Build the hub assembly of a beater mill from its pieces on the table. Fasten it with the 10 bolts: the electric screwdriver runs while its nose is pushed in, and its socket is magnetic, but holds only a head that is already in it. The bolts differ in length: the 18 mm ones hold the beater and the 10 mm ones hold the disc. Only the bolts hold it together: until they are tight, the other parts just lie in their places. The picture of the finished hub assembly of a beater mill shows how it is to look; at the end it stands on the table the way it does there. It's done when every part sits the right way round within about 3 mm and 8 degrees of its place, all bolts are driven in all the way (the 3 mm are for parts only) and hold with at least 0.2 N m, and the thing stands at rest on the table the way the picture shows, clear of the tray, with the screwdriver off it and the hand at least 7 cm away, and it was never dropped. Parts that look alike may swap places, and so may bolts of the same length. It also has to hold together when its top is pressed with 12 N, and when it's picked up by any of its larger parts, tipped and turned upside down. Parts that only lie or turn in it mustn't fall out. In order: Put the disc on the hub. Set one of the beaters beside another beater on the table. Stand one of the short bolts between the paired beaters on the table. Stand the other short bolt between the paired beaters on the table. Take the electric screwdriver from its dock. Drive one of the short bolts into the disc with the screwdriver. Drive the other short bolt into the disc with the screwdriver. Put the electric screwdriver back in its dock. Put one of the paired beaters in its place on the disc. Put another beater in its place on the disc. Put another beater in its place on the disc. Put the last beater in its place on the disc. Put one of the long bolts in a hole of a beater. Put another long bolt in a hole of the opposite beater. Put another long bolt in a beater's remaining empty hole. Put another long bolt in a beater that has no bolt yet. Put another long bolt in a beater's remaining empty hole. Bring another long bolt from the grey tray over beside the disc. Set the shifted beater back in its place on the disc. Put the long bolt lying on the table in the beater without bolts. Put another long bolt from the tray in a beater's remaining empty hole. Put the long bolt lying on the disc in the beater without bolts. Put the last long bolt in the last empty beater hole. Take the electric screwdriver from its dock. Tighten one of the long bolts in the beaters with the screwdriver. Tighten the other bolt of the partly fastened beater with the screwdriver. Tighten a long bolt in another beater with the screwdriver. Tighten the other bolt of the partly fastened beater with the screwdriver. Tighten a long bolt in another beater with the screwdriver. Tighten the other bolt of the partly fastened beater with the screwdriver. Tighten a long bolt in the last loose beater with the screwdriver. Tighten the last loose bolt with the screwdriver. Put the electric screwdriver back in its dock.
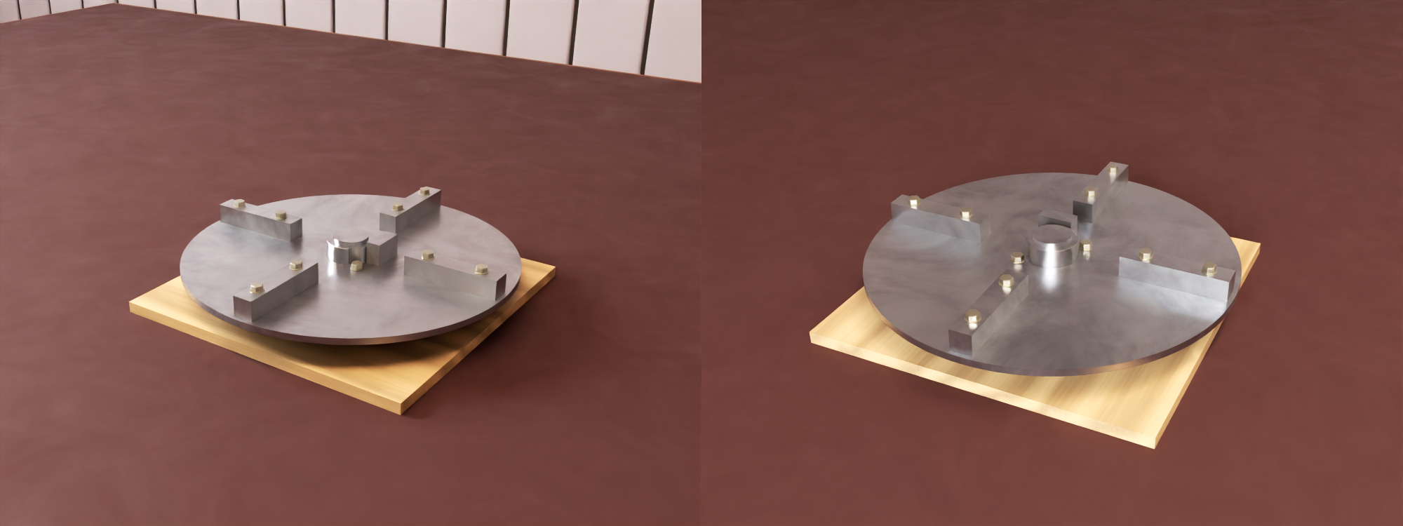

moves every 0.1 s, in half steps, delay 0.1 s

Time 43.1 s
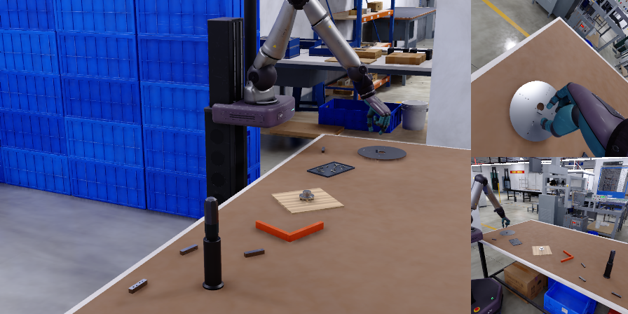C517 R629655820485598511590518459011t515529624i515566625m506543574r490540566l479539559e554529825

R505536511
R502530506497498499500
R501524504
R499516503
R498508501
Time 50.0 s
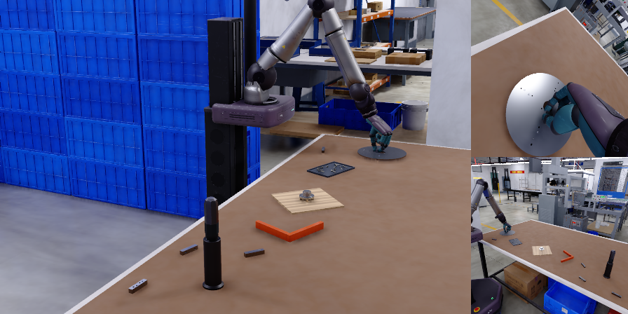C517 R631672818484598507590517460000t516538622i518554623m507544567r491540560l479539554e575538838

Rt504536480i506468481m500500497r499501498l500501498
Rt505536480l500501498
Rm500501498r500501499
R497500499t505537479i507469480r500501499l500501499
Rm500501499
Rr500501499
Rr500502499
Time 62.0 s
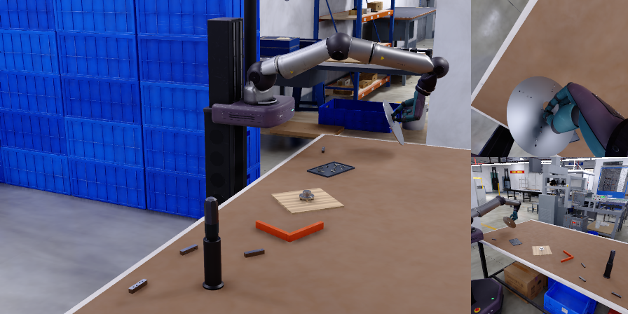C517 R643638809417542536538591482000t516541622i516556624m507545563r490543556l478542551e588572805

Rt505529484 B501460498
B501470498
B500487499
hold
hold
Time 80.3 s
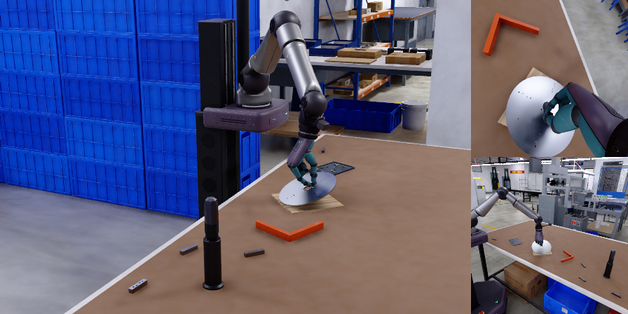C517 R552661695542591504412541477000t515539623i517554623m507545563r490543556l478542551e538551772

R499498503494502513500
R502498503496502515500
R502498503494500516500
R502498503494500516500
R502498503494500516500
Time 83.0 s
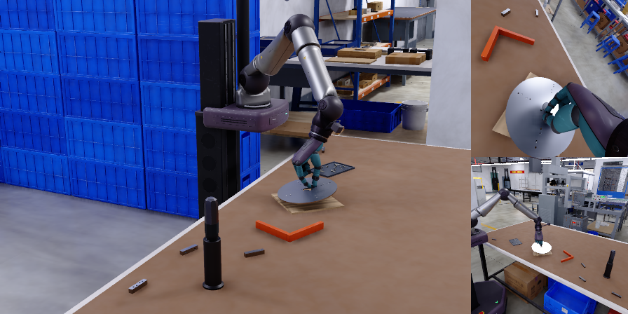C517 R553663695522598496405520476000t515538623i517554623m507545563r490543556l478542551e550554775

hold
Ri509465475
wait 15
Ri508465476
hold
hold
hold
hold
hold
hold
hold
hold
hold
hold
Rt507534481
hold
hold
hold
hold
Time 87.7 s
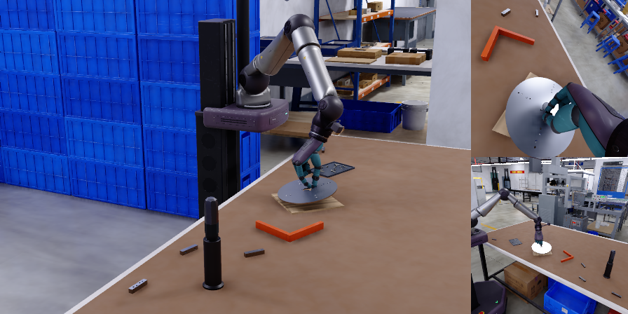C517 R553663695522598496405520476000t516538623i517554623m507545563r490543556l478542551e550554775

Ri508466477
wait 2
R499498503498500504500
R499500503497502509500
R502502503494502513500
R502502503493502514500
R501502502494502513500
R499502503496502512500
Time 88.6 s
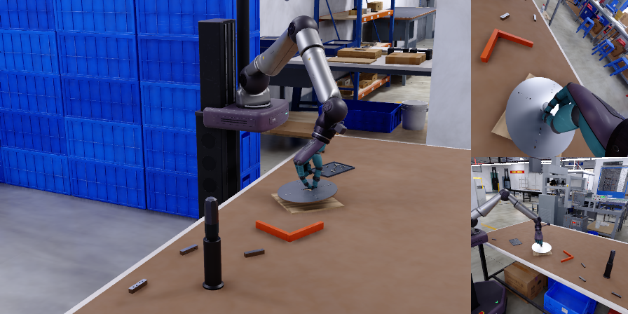C517 R553663695515599493404513476000t516538623i517554623m507545563r490543556l478542551e554555776

hold
R498500501497500507500
R498500501
R499500503498500504500t506535480
R502498503498500504500t506534481
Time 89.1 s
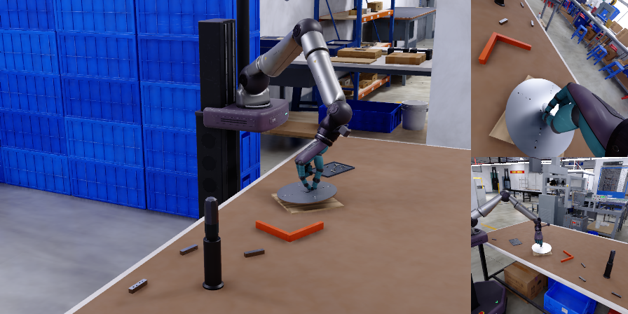C517 R553664695509599491403506477000t516538623i517554623m507545563r490543556l478542551e557558777

hold
R501498502499500503500
R499500503
R499500503499500503500
hold
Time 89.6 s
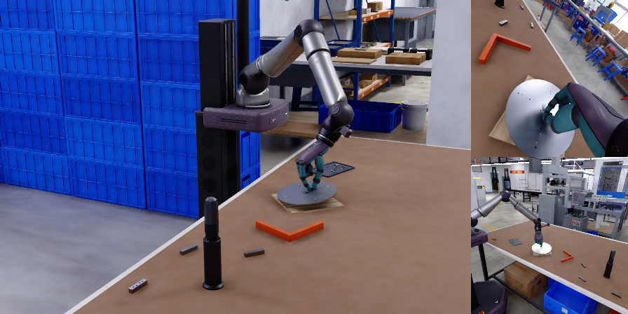C517 R553664695507599490403504476000t516539623i517554623m507545563r490543556l478542551e558558777

Rt505534481
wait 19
Rt505533482i508467478
Rt504531483i507468479
Rt504528486i507471483
Rt503524489i505475486
Rt503520491i505478488
Rt502518492i504480490
R499504503t502513495i503485493
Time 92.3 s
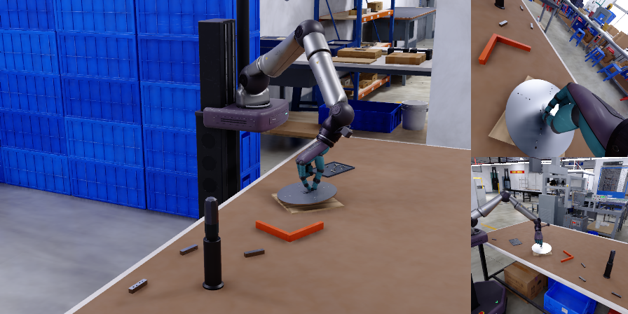C517 R553664695506599490403503476000t516538623i517554623m507545563r490543556l478542551e559559777

R501502502t501505499i501495499
R501500502t500501500i500500501
R503498501t499503500i498505502m500499511r500497510l501497508
R501494502t500509498i499500500m500499509r500497508l501498507
R500488500t499497501i498505502m500498508r500497507l501498506
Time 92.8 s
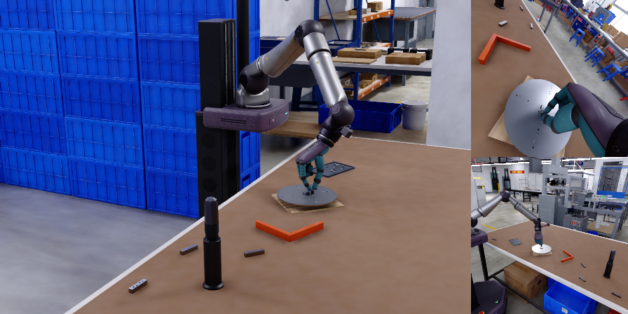C517 R553664695506599490403503476000t516538624i517554624m507544565r490542558l479541553e559559777

R498480501i499505502m499500504r500500503l500500503
R502470499i499503501
R507464496
R508468494
R508476494
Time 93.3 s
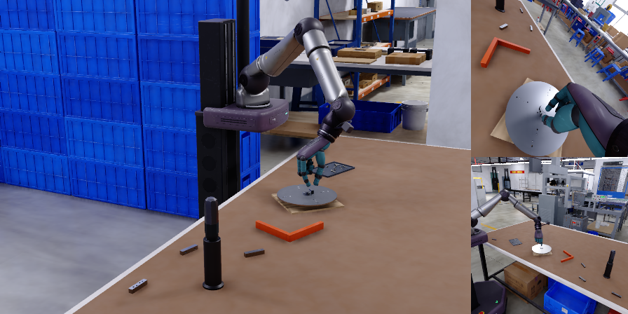C517 R554660694506599490403503476001t515535624i516559625m506543574r490540566l479539560e558557778

R506486498
hold
hold
hold
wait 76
B500498500
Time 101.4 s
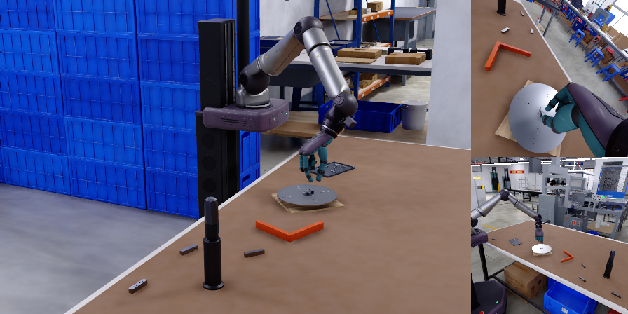C517 R555657694506599490403503476001t515535624i516559625m506543574r490540566l479539560e558556779

B500490500
B500479500
B501468500
B501459501
B501450501
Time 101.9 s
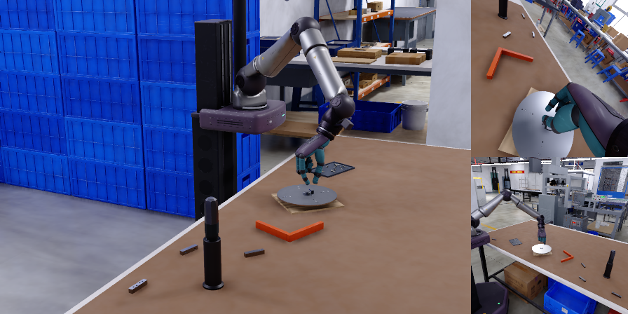C517 R551657685505599490403503476001t515535624i516559625m506543574r490540566l479539560e555556771

B501443501
B501438500
B501435501
B500433501
B500433501
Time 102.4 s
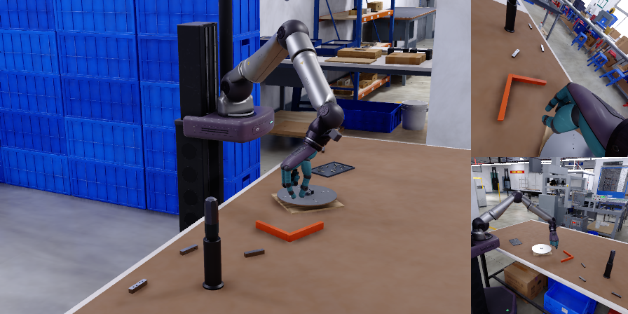C517 R537657655506599490403503476001t515535624i516559625m506543574r490540566l479539560e542556744

B501435500
B501439501
B501445501
R499498503 B501452501
B501460500
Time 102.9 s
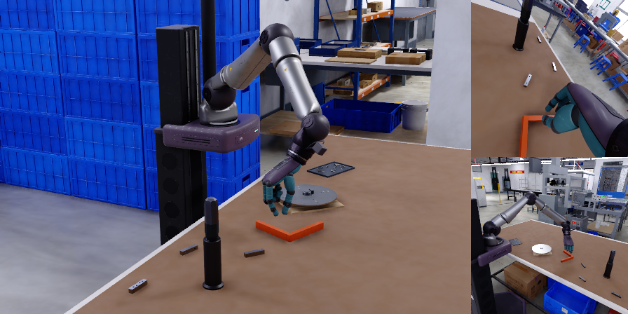C517 R523657625506599490403503476001t515535624i516559625m506543574r490540566l479539560e527556713

B500470500
B500480500
B500491500
hold
hold
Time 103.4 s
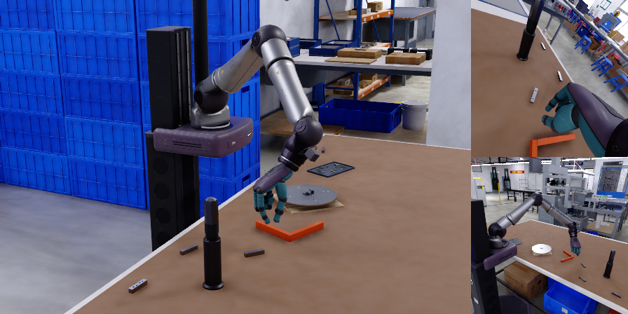C517 R518657615506599490403503476001t515535624i516559625m506543574r490540566l479539560e521556700

hold
hold
hold
hold
hold
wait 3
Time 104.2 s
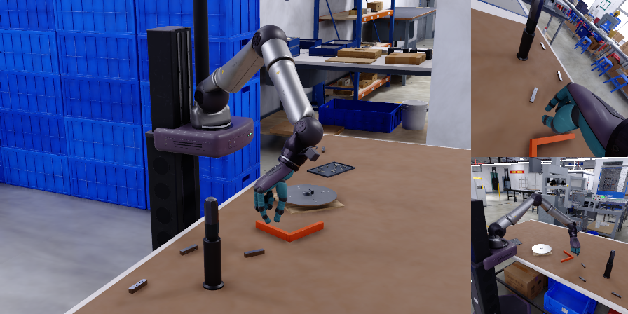C517 R519657615506599490403503476001t515535624i516559625m506543574r490540566l479539560e521556700

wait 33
R493494497
R487486492497498499500t501498500i500502500
R475476476490496499500t500495500i499505500
R458470458481492500500t500498500i500502500
R442468437474488500500t500493500i500507500
R429472425468484499500t500498500i500502500
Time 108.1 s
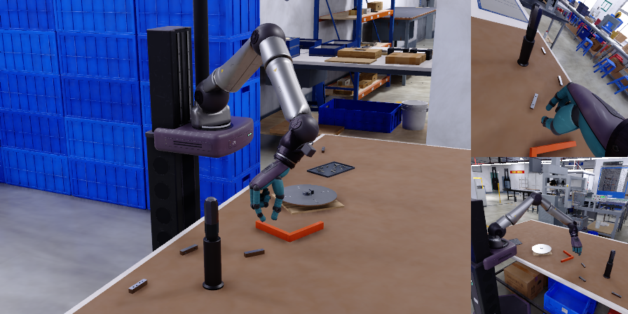C517 R515654611506599485404502473005t515532624i515562625m506544575r490540566l479539560e520554700

R424476421466482499500t500492500i499509500
R423480424467480498500t500498500i499502500
R420482426467478498500t500491500i499509500
R414486427469476496500t500498500i500501500
R409492431471474495500t500491500i500509500
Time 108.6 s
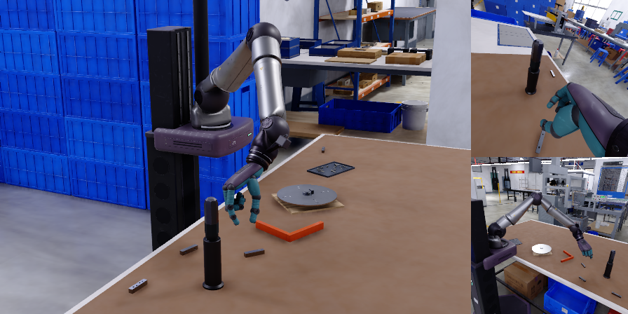C517 R499649593511592463408495461016t515525625i515569625m506544575r490540566l479539560e516554698

R404494431472470494500t500499500i500501500
R402498435476468492500t500491500i500509500
R400498439477466491500t500499500i500501500
R394504445482464490500t500489500i500510500
R393508450486464490500e355512447
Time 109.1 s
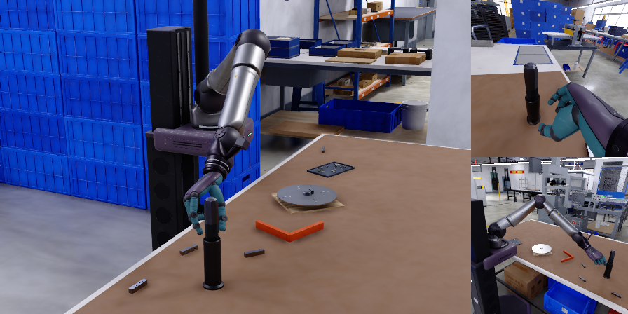C517 R479647577525583450419490442029t515516625i515578625m506544575r490540566l479539560e507558689

R397514460492464488500e326510457
R405516469495468489500
R416518478499472491500
R425516487502476492500
R428518492503478491500e391540495
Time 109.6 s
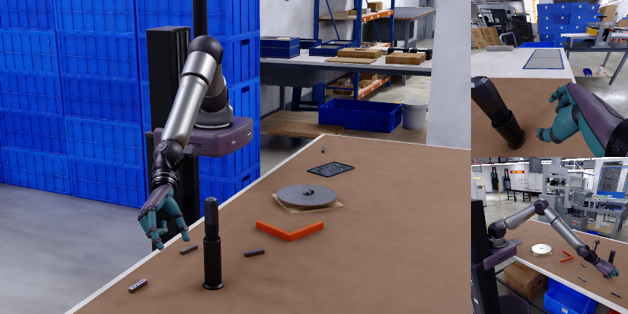C517 R458651568543578455435491424041t515508625i515585625m506544575r490540566l479539560e472561681

R433522496506480491500
R443528501507482493500
R454526504507486496500
R466524503504490495500
R477520501
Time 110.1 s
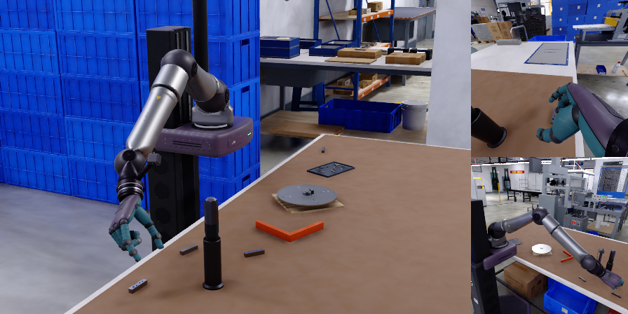C517 R445656567553577466447498415041t515508625i515585625m506544575r490540566l479539560e457571678

R486518500
R493512500500500500500
hold
hold
R499498503
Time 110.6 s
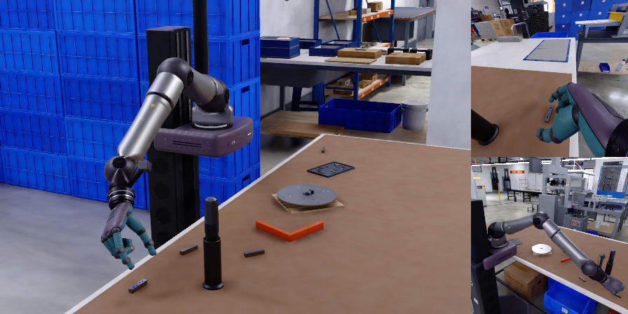C517 R442660567555577468449500414041t515508625i515585625m506544575r490540566l479539560e454575677

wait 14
R501498502
hold
hold
hold
hold
hold
hold
hold
hold
hold
hold
R500500500
R497508495
R495518489
R490532481500502500500
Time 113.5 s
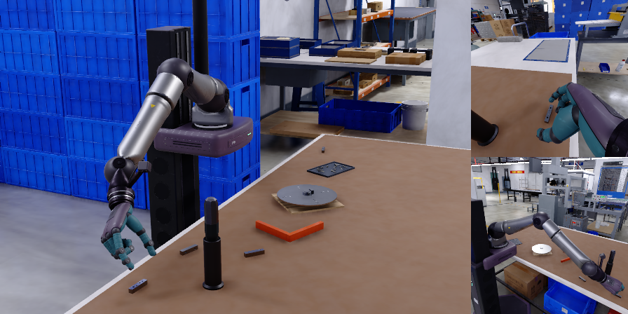C517 R441661567555577467449500414041t515508625i515585625m506544575r490540566l479539560e454576677

R487540477
R488544479
R493540486
R496532493500502500500
R498522497
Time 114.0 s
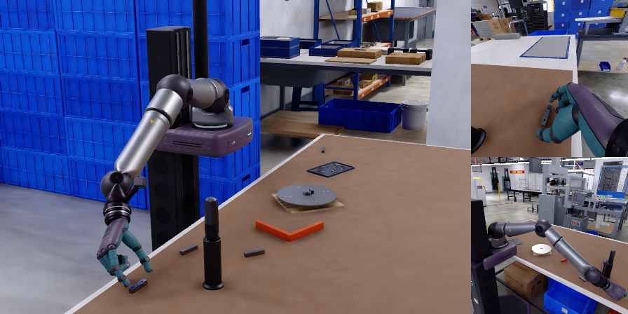C517 R439669562555577467449500414041t515508625i515585625m506544575r490540566l479539560e454588674

R500514500
R501508502
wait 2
Rt500503500i500497500
Rm500500499
Rt500509500i500492500m501500497r500500498l500500498
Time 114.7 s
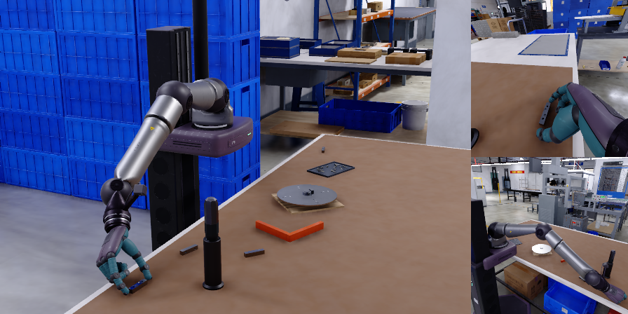C517 R439673561555577467448501415041t515508625i515585625m506544575r490540566l479539560e454591673

Rt500514499i501486499r500500497l500500497
Rt500515498i501485498m500500497
Rt500515498i501486498m500500497r500500497l501500497
Ri501486498m500500497r500500497
Rt500515498m500500497l501501498
